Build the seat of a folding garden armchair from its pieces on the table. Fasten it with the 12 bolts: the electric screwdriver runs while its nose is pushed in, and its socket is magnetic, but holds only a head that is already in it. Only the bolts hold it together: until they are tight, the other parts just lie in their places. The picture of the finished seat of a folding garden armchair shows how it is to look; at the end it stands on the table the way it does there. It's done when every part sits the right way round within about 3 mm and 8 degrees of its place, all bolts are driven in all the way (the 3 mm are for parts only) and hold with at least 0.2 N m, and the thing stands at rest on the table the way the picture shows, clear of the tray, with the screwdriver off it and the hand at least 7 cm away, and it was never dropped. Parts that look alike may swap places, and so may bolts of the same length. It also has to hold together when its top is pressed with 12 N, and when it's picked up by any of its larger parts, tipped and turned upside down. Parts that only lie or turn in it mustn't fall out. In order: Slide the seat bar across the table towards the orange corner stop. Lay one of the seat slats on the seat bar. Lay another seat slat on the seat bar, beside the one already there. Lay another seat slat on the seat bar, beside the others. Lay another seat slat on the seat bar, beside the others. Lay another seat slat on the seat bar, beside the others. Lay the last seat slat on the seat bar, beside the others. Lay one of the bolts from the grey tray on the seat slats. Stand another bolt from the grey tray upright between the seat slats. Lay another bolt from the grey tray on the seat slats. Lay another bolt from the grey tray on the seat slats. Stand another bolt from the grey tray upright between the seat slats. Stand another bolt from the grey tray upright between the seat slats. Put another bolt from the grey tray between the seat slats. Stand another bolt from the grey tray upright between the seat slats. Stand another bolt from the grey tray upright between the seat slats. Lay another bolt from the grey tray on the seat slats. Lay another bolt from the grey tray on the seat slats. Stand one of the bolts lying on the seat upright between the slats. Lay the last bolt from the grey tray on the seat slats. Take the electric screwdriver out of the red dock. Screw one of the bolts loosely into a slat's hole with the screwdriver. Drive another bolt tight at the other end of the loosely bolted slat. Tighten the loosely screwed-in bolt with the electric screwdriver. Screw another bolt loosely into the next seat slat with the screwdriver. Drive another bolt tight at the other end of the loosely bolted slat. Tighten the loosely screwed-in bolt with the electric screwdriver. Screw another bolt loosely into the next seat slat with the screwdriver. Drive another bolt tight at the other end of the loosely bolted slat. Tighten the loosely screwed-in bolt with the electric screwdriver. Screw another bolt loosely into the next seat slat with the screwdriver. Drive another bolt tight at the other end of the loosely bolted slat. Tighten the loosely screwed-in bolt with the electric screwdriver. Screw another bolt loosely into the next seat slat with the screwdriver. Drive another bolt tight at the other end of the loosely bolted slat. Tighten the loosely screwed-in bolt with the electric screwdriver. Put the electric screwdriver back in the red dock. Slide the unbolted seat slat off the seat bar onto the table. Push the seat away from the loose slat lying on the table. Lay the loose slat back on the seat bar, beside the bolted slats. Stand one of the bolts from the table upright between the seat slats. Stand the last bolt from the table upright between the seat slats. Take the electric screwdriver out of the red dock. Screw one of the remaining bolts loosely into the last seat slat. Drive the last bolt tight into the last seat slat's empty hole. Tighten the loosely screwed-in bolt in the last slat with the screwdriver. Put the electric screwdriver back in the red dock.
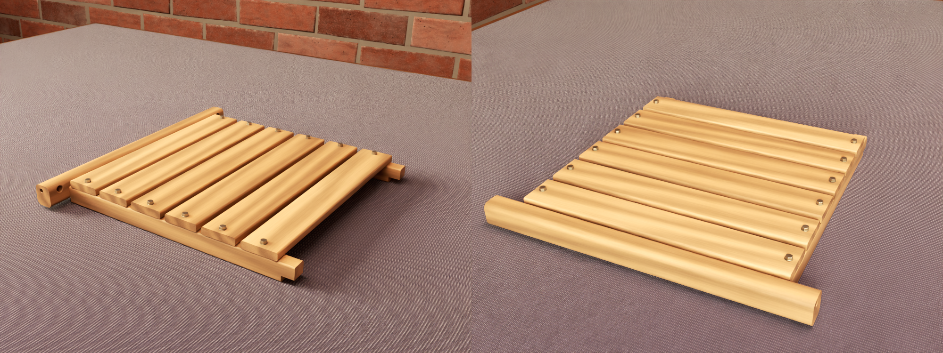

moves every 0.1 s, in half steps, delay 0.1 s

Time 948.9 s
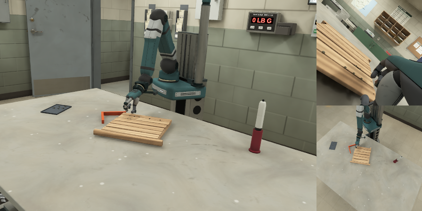C517 R474617590481591464457459420028t516517607i516577607m507543574e507496659

R486504502
R494504498
R496502496
hold
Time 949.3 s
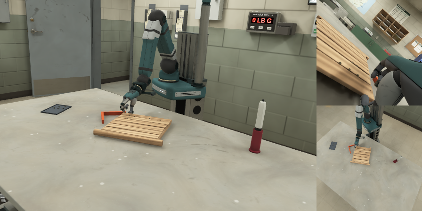C517 R471618590480591464455459420028t516517607i516577607m507543574e505498658

R500498498
hold
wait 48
R498500498
hold
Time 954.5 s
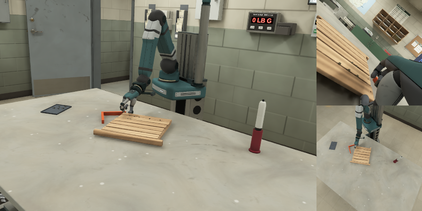C517 R471618590480591464455459420028t516517607i516577607m507543574e505498658

hold
hold
hold
hold
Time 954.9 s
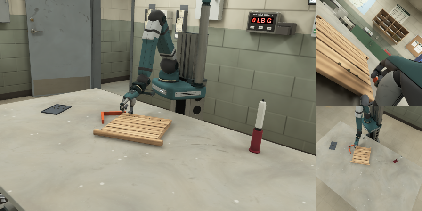C517 R471618590480591464455459420028t516517607i516577607m507543574e504498658

hold
hold
hold
hold
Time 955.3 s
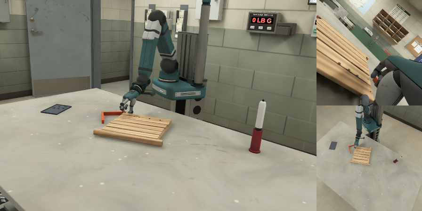C517 R471618590480591464455459420028t516517607i516577607m507543574e504498658

hold
hold
hold
hold
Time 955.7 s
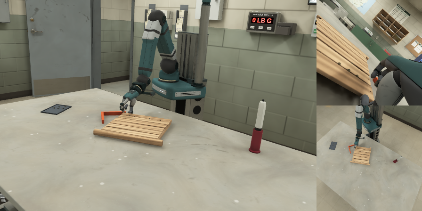C517 R471618590480591464455459420028t516517607i516577607m507543574e504498658

hold
hold
hold
hold
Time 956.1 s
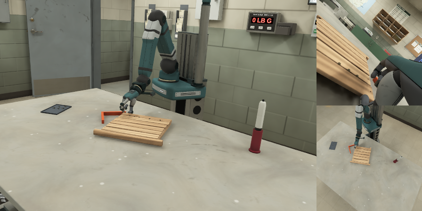C517 R471618590480591464455459420028t516517607i516577607m507543574e504498658

hold
hold
hold
hold
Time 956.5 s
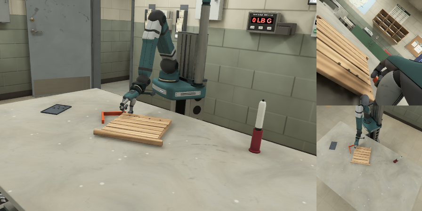C517 R471618590480591464455459420028t516517607i516577607m507543574e504498658

R500500498
hold
hold
hold
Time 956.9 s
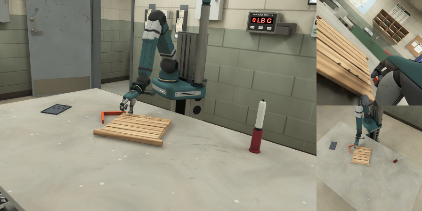C517 R471618589480591464455459420028t516517607i516577607m507543574e505498658

hold
hold
hold
hold
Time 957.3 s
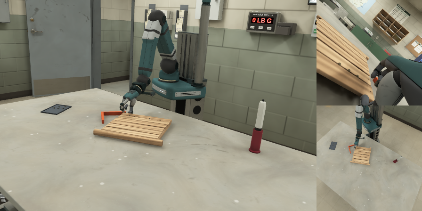C517 R471618589480591464455459420028t516517607i516577607m507543574e505498658

hold
hold
hold
hold
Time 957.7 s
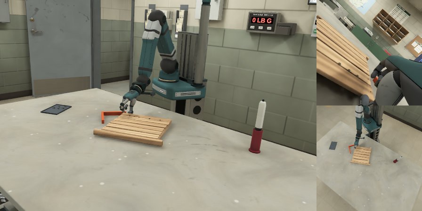C517 R471618589480591464455459420028t516517607i516577607m507543574e505498658

hold
hold
hold
hold
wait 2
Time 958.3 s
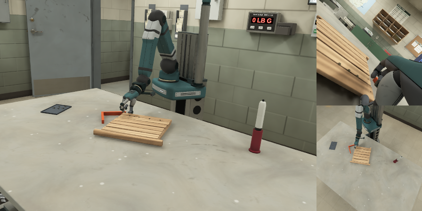C517 R471618589480591464455459420028t516517607i516577607m507543574e505498658

R504498500
R518496502500496500500
R538492502502492500500
R560492494502486500500
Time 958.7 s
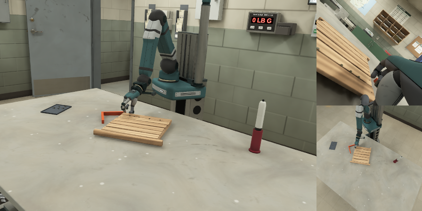C517 R474617590481591464458460419028t516517607i516577607m507543574e506497659

R576496486500482500500
R582500480500480500500
R584504480500480500500
R586506480500480498500
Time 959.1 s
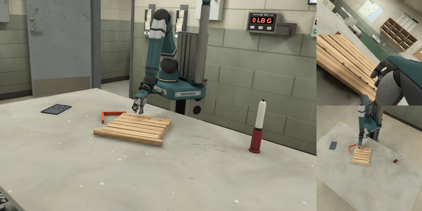C517 R488616587485592463468460414028t516517607i516577607m507543574e511496658

R588506476500480498500
R588502474500478498500
R590500472500478500500
R590500474500478500500
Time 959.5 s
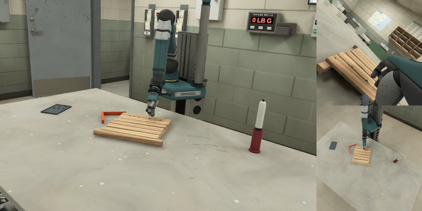C517 R508617581492592461482460410028t516517607i516577607m507543574e519496655

R584500476500480498500
R566504480498484498500
R546508484498490498500
R524508488
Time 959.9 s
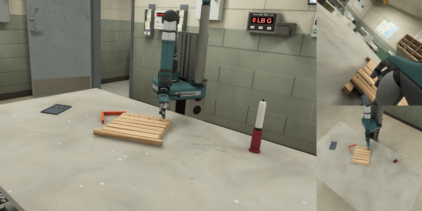C517 R520618577496591460492460409028t516517607i516577607m507543574e523497653

R508502492
R500498494
hold
R500498496
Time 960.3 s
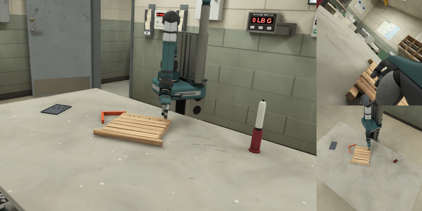C517 R522618576497591460492460409028t516517607i516577607m507543574e524498652

hold
R498500498
hold
hold
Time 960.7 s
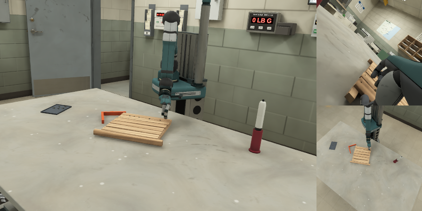C517 R522618575497591460492460409028t516517607i516577607m507543574e524498652

hold
hold
hold
hold
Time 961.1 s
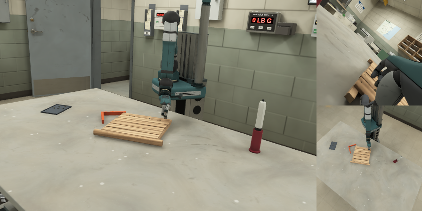C517 R522618575497591460492459409028t516517607i516577607m507543574e524498651

hold
hold
hold
hold
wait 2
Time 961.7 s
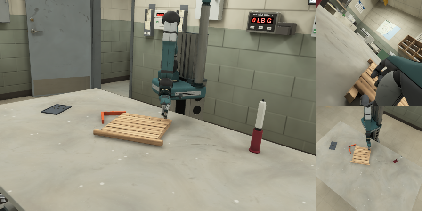C517 R522618575497591460492459409028t516517607i516577607m507543574e524498651

hold
hold
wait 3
R490496508500502500500
R472490518500506500500
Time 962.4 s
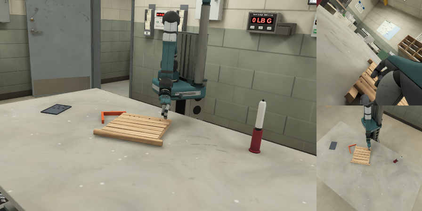C517 R522618575497591460492460409028t516517607i516577607m507543574e524498651

R450488524500512500500
R434492524500516500500
R422498524500518500500
R418500524500520500500
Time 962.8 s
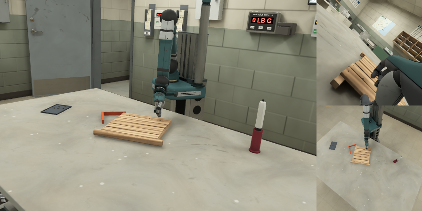C517 R511617580493591460484460410028t516517607i516577607m507543574e521496655

R412502524500522500500
R408502524500522502500
R408500524502522502500
R410498526502522502500
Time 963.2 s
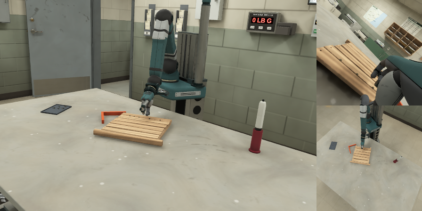C517 R493617585488591461471459413028t516517607i516577607m507543574e514496656

R412496528500522500500
R414498526500520500500
R428502518500516502500
R446508510500512502500
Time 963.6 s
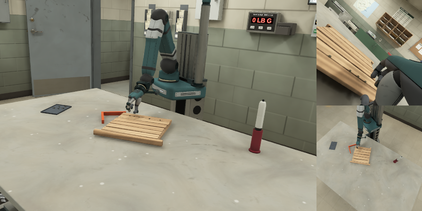C517 R476616589482592464458460418028t516517607i516577607m507543574e508496659

R468508504
R484506502
R494500498
hold
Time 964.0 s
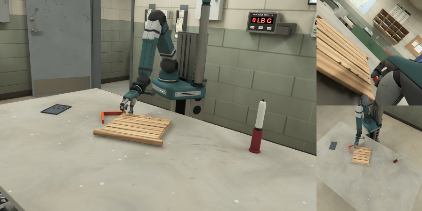C517 R471618590480592465455460420028t516517607i516577607m507543574e504498658

R498498496
hold
hold
hold
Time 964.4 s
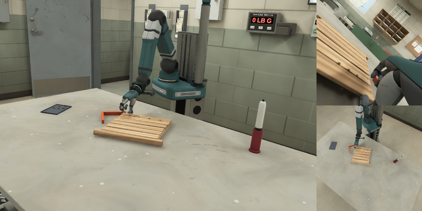C517 R470618589480591465455460420028t516517607i516577607m507543574e504498658

hold
hold
hold
hold
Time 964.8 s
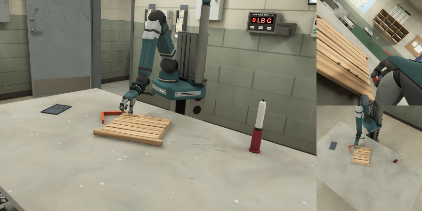C517 R470618589480591465455460420028t516517607i516577607m507543574e504498658

hold
hold
hold
hold
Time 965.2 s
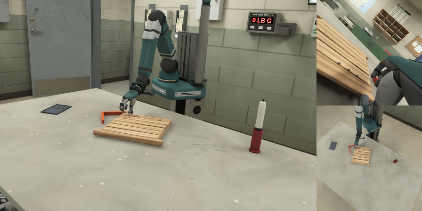C517 R470618589480591465455460420028t516517607i516577607m507543574e504498658

hold
hold
hold
hold
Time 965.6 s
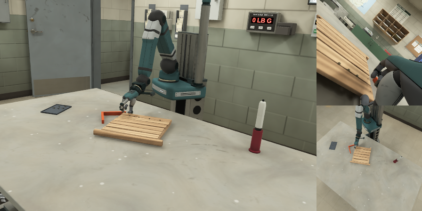C517 R470618589480591465455460420028t516517607i516577607m507543574e504498658

hold
hold
hold
hold
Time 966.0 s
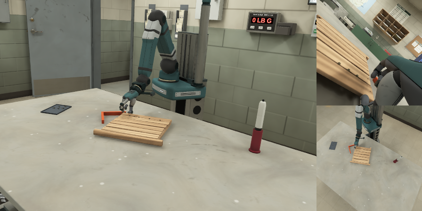C517 R470618589480591465455460420028t516517607i516577607m507543574e504498658

R506498500
R524494500500496500500
R544492498500490500500
R562494492500486500500
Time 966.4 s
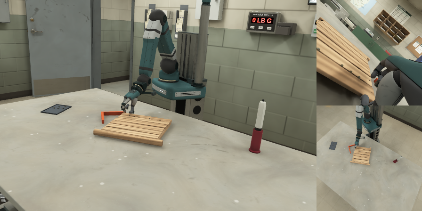C517 R473617589481591464457460419028t516517607i516577607m507543574e505497659

R576500484500482500500
R584500476500480500500
R588500472500478498500
R590498474500478498500
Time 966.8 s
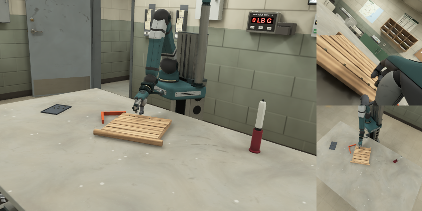C517 R489617586486591462468460414028t516517607i516577607m507543574e511496658

R590498476500478498500
R590498478500478500500
R590500480500478500500
R590500482500480498500
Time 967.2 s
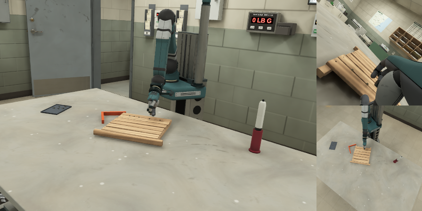C517 R507616581491592461482460410028t516517607i516577607m507543574e518496656

R580500482500482498500
R560504482500486500500
R540508484500490500500
R520508488
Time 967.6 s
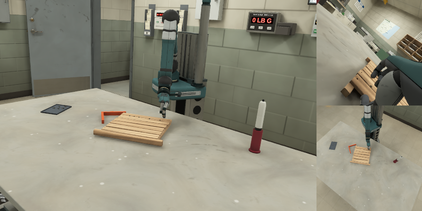C517 R521617577496592460493460409028t516517607i516577607m507543574e524497653

R506504492
R500500494
R500500496
R500500498
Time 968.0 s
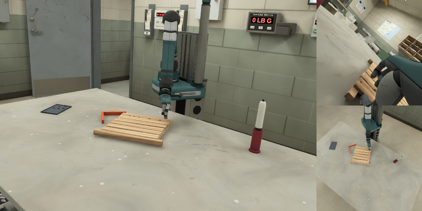C517 R522618576497592460493460409028t516517607i516577607m507543574e524498652

R498500498
hold
hold
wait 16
R500500498
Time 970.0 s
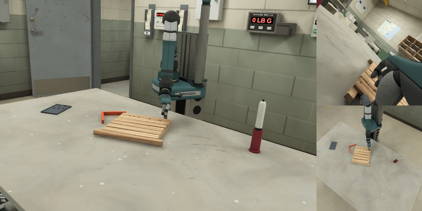C517 R522618575497592460493460409028t516517607i516577607m507543574e524498652

hold
hold
hold
hold
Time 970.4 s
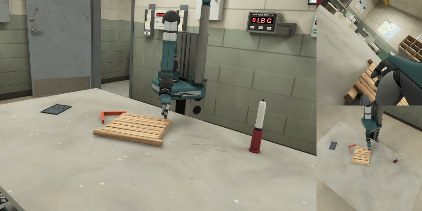C517 R522618575497592460493460409028t516517607i516577607m507543574e524498652

hold
hold
hold
hold
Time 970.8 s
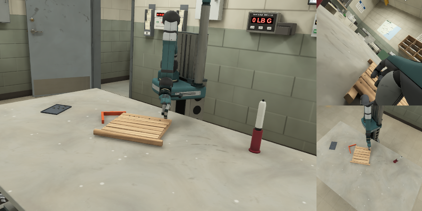C517 R522618575497592460493460409028t516517607i516577607m507543574e524498652

hold
hold
hold
hold
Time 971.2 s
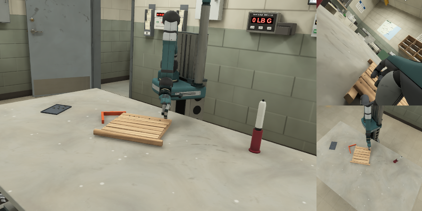C517 R522618575497592460493460409028t516517607i516577607m507543574e524498652

hold
hold
hold
hold
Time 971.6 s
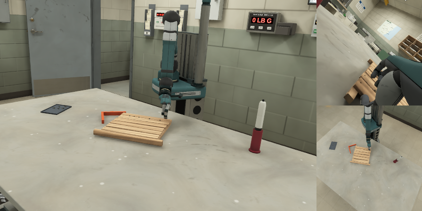C517 R522618575497592460493460409028t516517607i516577607m507543574e524498652

hold
hold
hold
hold
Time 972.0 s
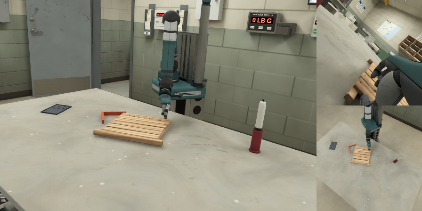C517 R522618575497592460493460409028t516517607i516577607m507543574e524498652

hold
hold
hold
hold
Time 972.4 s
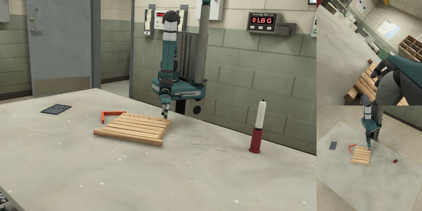C517 R522618575497592460493460409028t516517607i516577607m507543574e524498652

hold
hold
hold
hold
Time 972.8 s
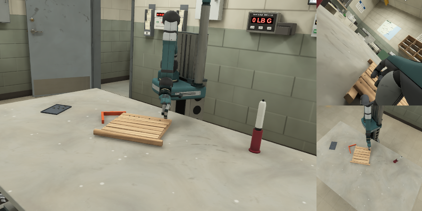C517 R522618575497592460493460409028t516517607i516577607m507543574e524498652

hold
hold
hold
hold
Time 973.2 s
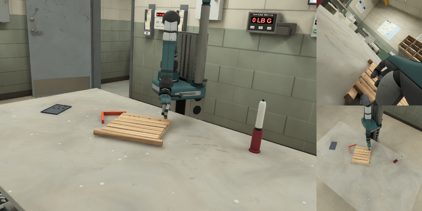C517 R522618575497592460493460409028t516517607i516577607m507543574e524498652

hold
hold
hold
hold
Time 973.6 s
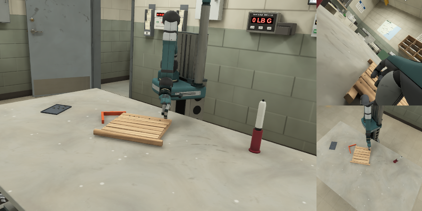C517 R522618575497592460493460409028t516517607i516577607m507543574e524498652

hold
hold
hold
hold
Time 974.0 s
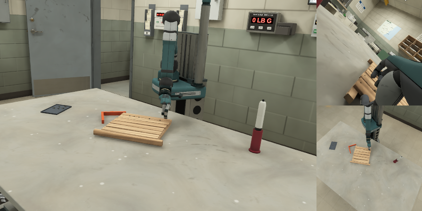C517 R522618575497592460493460409028t516517607i516577607m507543574e524498652

hold
hold
hold
hold
